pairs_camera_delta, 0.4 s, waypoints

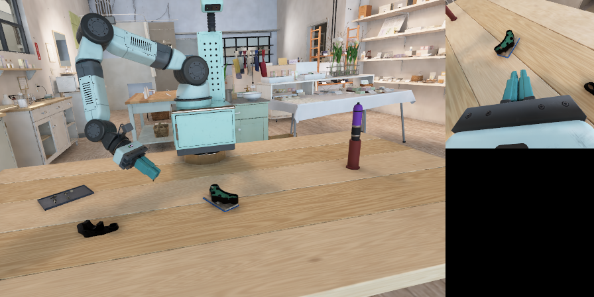R -211 75 824, 80 59 -14, -38 30 -88, 7. Camera 392, -6 -95 -29

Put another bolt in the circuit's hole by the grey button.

position x=+121 y=+1 z=-28 rotation rx=-5.8 ry=-11.5 rz=-25.4 grip=-3
